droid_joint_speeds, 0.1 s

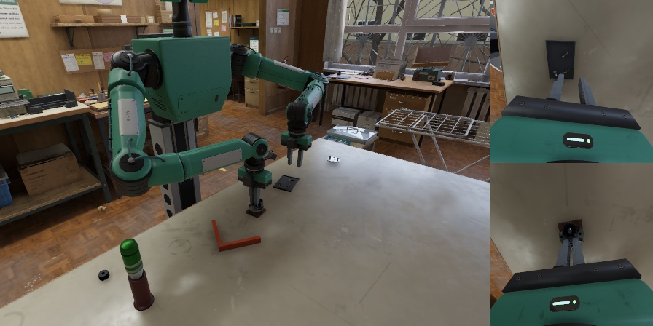R joints 55 28 -81 107 -122 91 -21, 479 -66 55, 1 0 -100, 99 13 1, 7. L joints 65 46 -85 117 68 -86 -11, 476 179 110, 1 -1 -100, 99 14 0, 31. Torso joints 674. Base. Camera 1014 -663 602, -62 64 -45, 72 69 -2

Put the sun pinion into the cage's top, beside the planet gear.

[0.01, -0.02, 0.00, -0.01, 0.01, 0.01, 0.01, 1.00, 0.00, 0.00, 0.00, 0.00, 0.00, 0.00, 0.00, 0.72, 0.000, 0.000, 0.000, 0.00]
